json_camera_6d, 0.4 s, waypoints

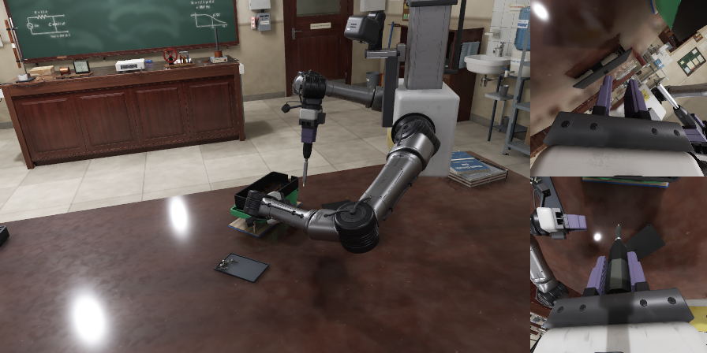R 151 -131 1391, -7 96 26, 38 -22 90, 29. L 78 116 1345, 59 19 79, -18 -92 35, 22. Base. Camera 779, -6 -91 -41
{"right": {"position": [0.151, -0.131, 1.391], "rotation": [-0.922, -0.160, 0.353, 0.382, -0.221, 0.898], "gripper": 0.029}, "left": {"position": [0.078, 0.116, 1.345], "rotation": [-0.789, 0.346, 0.507, -0.179, -0.920, 0.349], "gripper": 0.022}, "base": [0.000, 0.000, 0.000]}

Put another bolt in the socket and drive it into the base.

{"right": {"position": [0.129, -0.140, 1.415], "rotation": [-0.920, -0.158, 0.359, 0.389, -0.246, 0.888], "gripper": 0.000}, "left": {"position": [0.060, 0.126, 1.335], "rotation": [-0.815, -0.003, 0.580, 0.178, -0.953, 0.245], "gripper": 0.021}, "base": [0.000, 0.000, 0.000]}
